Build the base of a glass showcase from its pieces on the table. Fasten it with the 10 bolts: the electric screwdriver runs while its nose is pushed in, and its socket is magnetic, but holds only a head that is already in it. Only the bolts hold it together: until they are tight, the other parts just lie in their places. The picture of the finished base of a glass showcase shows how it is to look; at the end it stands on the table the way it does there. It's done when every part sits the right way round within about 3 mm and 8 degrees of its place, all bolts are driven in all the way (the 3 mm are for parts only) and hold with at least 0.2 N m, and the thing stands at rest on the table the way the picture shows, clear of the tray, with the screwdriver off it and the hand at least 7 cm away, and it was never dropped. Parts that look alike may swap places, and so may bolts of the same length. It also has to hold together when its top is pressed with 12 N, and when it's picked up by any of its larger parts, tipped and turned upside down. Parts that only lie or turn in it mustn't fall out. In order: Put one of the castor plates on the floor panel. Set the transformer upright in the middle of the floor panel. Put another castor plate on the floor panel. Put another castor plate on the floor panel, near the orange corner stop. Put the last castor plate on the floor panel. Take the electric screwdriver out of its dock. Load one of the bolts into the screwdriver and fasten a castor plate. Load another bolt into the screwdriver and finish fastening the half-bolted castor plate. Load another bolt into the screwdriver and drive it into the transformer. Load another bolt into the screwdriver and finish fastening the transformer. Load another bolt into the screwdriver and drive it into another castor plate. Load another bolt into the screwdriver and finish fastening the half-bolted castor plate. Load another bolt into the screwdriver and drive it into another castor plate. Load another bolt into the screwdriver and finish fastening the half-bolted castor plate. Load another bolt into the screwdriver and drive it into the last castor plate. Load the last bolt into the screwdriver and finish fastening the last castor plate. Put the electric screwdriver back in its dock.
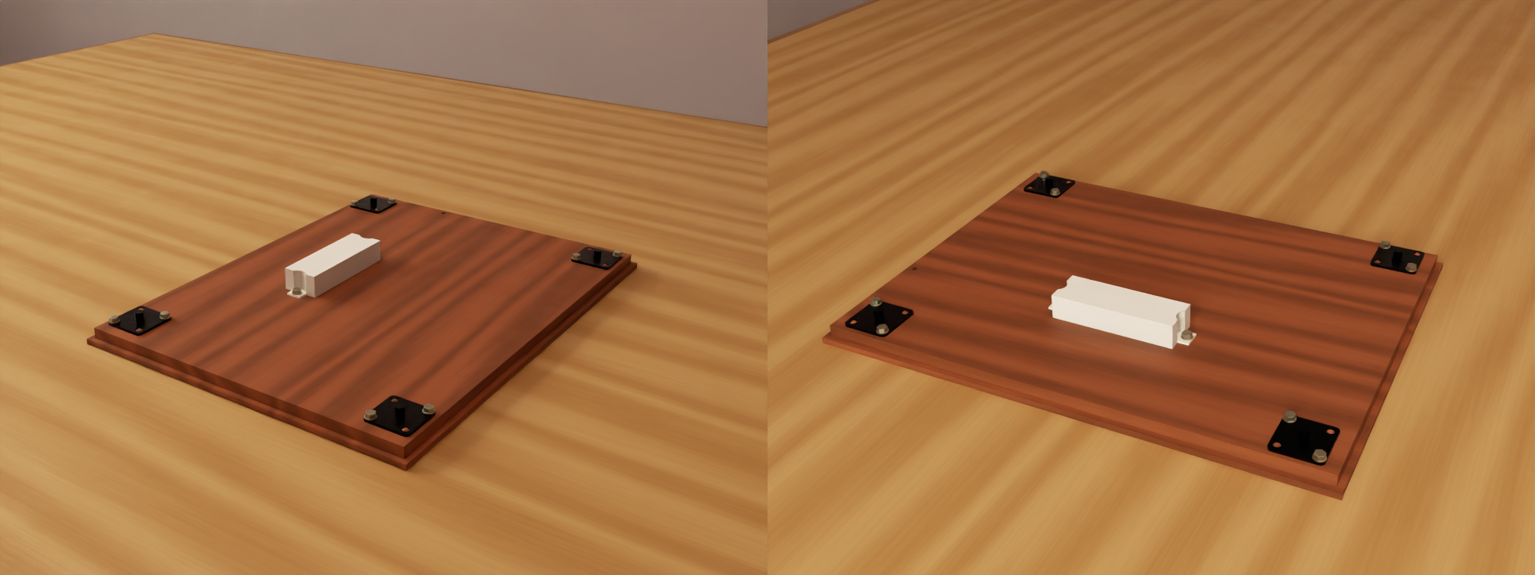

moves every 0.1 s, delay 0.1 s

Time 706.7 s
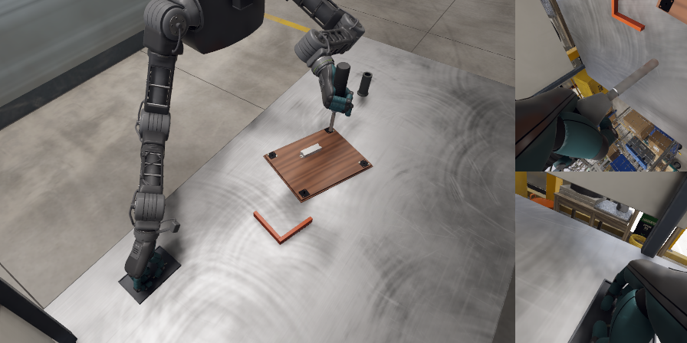C550 R427741350522597487445501417007t517531606i518563608m507543574r490540566e413702467 L567661439589522459546468583000t537435602i520465572m505466571r491470568e578668552

R495493510500478499500 Li502491484r499488481
R494495510500480499500
R496496506500485500500
R499498503500492500500
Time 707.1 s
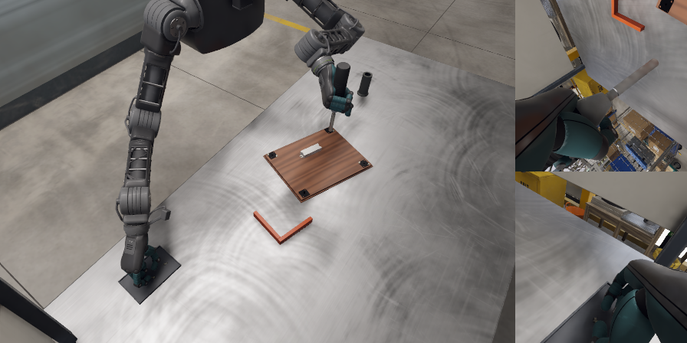C550 R424738354525597492468501405007t517531606i518563608m507543574r490540566e404700469 L567661439589522459546468583000t537435602i520465572m505466571r491470568e578668552

hold
hold
hold
hold
Lm501490482
